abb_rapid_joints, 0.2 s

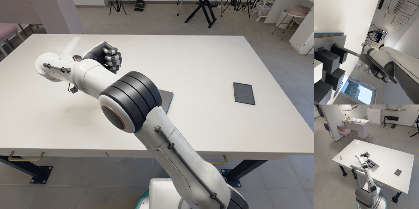R joints -52 41 68 -114 121 -11, 602 290 161, 1 -96 -28, 100 2 -3, 0, tips 93 135 113, 30 45 98, 8 45 82, -17 46 76, -41 59 63. Torso joints 290. Base. Head 0 50. Camera 19 159 591, 64 0 -77, 0 -100 0
MoveAbsJ [-52.4,41.3,67.6,-113.5,120.8,-10.8], vmax, fine, tool0;
g_MoveTo 0.0;
Set_thumb [92.7,135.3,112.8];
Set_index [30.2,45.4,97.7];
Set_middle [7.6,45.3,81.6];
Set_ring [-16.5,45.7,76.0];
Set_little [-41.4,59.5,63.5];
Set_torso [289.5];
Set_base [0.0,0.0,0.0];
Set_head [0.0,50.1];

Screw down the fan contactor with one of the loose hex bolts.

MoveAbsJ [-52.3,40.8,66.9,-113.9,121.3,-11.7], vmax, fine, tool0;
Set_thumb [91.1,135.6,113.5];
Set_index [30.4,45.8,92.8];
Set_middle [7.8,48.6,81.4];
Set_ring [-17.0,48.2,73.5];
Set_little [-41.4,59.5,63.6];
